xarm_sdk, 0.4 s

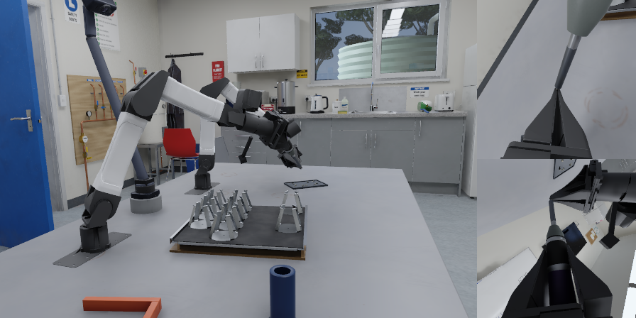R 413 193 192, 59 76 -27, -65 65 39, 33. L 448 296 105, 64 -45 -62, -77 -33 -55, 1. Camera 672 -941 344, -34 93 -16, 94 34 -3
right.set_servo_cartesian([412.7, 193.1, 192.5, 125.0, 61.8, 173.5])
right.set_gripper_position(373)
left.set_servo_cartesian([447.7, 295.6, 105.4, -138.7, -33.8, -92.9])
left.set_gripper_position(17)

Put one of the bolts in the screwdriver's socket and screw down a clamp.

right.set_servo_cartesian([414.7, 192.0, 192.4, 126.3, 64.1, 176.9])
right.set_gripper_position(260)
left.set_servo_cartesian([450.3, 295.2, 106.1, -142.4, -32.7, -94.5])
left.set_gripper_position(0)
